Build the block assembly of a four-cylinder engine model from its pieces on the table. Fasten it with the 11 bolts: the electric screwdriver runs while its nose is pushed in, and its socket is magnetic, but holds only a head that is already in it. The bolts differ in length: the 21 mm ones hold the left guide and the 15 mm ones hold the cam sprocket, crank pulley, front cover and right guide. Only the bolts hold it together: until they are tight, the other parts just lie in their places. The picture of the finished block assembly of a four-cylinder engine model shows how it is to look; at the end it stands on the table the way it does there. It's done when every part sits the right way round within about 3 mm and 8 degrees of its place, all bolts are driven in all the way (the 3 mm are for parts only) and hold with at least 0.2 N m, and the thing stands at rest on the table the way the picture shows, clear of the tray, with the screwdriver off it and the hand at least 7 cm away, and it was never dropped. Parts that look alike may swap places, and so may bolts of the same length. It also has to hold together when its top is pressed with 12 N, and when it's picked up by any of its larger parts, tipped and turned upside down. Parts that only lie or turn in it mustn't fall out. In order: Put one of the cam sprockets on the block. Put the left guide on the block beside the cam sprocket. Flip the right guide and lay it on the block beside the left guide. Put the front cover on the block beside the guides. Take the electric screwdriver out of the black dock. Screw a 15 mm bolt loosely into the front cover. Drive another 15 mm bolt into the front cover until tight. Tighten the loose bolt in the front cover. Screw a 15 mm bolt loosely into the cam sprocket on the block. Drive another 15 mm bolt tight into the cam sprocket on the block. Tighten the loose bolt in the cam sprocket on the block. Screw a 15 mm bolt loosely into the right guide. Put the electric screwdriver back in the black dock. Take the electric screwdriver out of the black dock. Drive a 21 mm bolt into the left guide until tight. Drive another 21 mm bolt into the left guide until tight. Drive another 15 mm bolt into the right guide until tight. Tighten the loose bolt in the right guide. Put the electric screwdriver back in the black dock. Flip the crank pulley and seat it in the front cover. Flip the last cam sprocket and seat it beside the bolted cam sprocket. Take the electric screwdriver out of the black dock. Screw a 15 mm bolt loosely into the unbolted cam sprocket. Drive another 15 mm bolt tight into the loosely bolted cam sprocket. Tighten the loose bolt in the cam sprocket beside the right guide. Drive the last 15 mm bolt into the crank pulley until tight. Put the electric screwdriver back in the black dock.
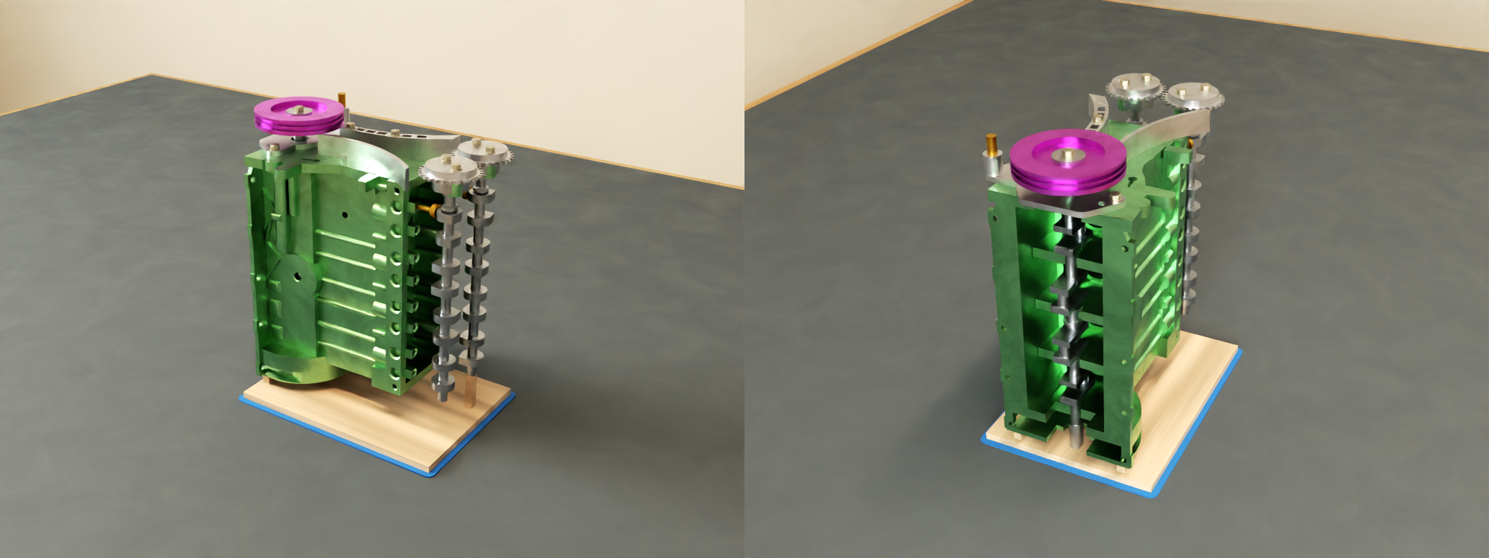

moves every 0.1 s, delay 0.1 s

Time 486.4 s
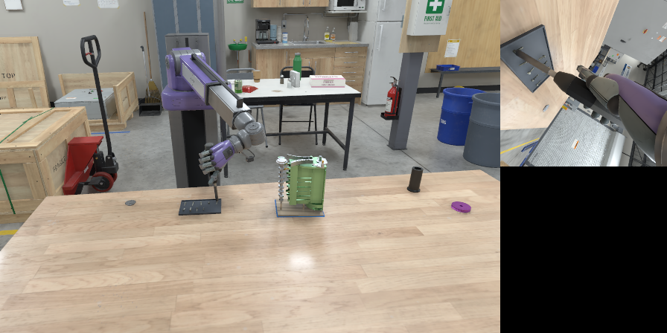C525 R453629530409534522481512403000t566596579i521544589m505535583r489531577l473539573e490599567

R498502500
R498501500
hold
R499500501500500499500
hold
hold
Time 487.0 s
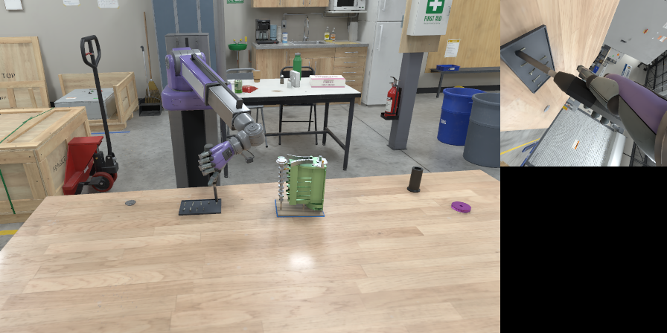C525 R452630530409535522481512403000t565596579i521544589m505535583r489531577l473539573e490599567

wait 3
R499499500
R499499496500499500500
R499498492500497500500
R499498489500492500500
R499499489499488500500
R499499489499485499500
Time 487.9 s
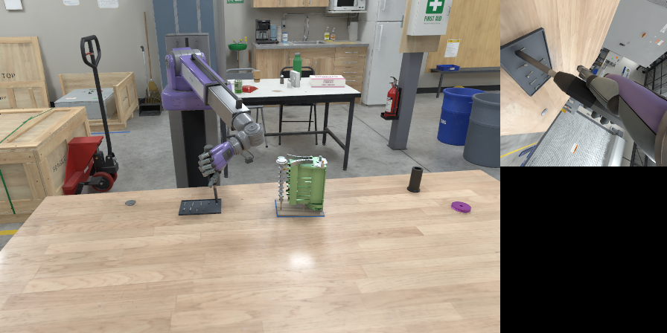C525 R452630526407534516488513402000t566596579i521544589m505535583r489531577l473539573e488599567

R499499489500484499500
R499498489500483500500
R499499489499483500500
R500499489499483500500
R500499490499483500500
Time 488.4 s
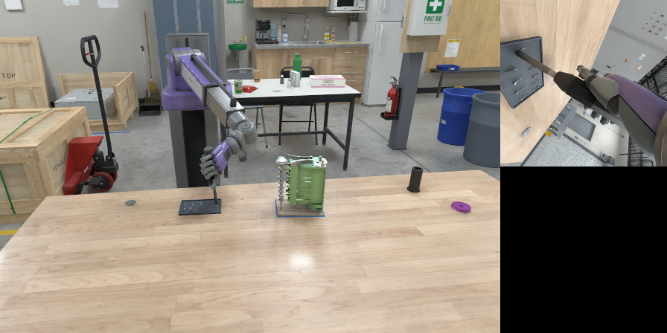C525 R452630519407534490515512402000t566596579i521544589m505535583r489531577l473539573e482599573

R501499490499483499500
R501499490500484499500
R501499490500484500500
R501499490499484500500
R502499490499483499500
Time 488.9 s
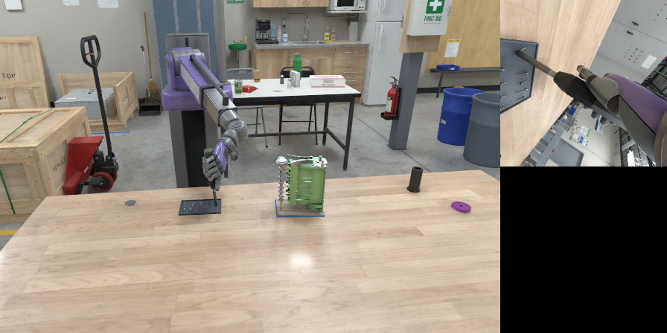C525 R454630513413534465541513410000t566596579i521544589m505535583r489531577l473539573e474598577

R502499490499483499500
R502499490500483500500
R502499491500484500500
R500499490500489499500
R499499490499495499500
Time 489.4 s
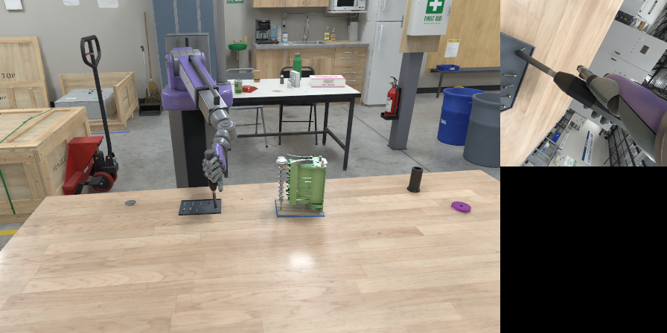C525 R456630507425534444563513423000t566596579i521544589m505535583r489531577l473539573e466598578

R500499492499498500500
R500499496
R500499498
R500499498
R501498499
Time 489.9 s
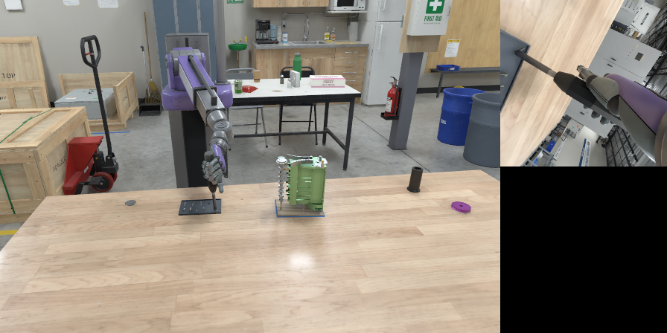C525 R457630504428534440567512426000t566596579i521544589m505535583r489531577l473539573e465598576

hold
R500499501m500499494
R499499502
R499499503
R499499502
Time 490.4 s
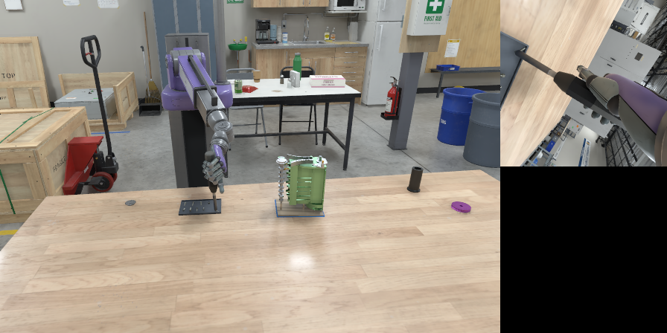C525 R457630503428534440567512426000t566596579i521544589m505535583r489531577l473539573e465598575

hold
hold
hold
hold
hold
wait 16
